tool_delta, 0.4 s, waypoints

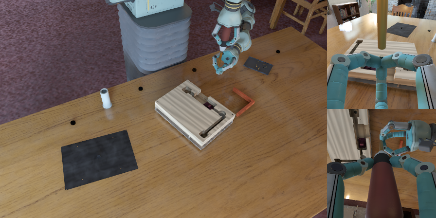R 265 657 914, 1 100 0, 97 -1 22, 26, tips 0 -22 145, 21 11 146, -14 9 143. L 261 822 915, -62 12 -77, -71 -50 49, 0, tips 0 7 132, 7 -4 132, -6 -4 132. Base. Camera 1002, 1 77 64, 100 -1 0

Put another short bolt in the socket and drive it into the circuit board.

R499500481500500500485t499523487i468481478m525486481 L500500500t500497498i495503496m504502497 B500500500
